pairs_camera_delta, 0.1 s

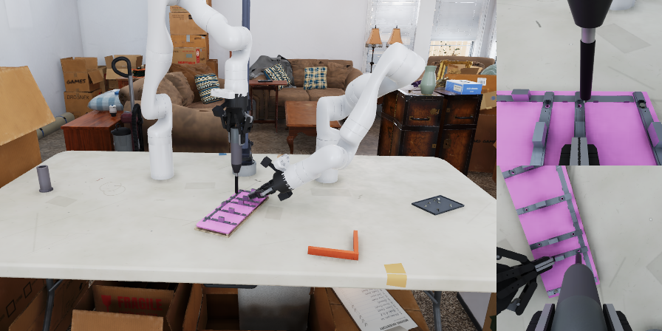R -39 -95 1330, 0 94 34, -75 -23 63, 38. L 23 97 1359, -76 39 51, 42 -30 86, 0. Camera 585, 0 -94 -33

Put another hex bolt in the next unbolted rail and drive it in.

R: position x=+0 y=-1 z=+0 grip=-10 | L: position x=+1 y=+2 z=+1
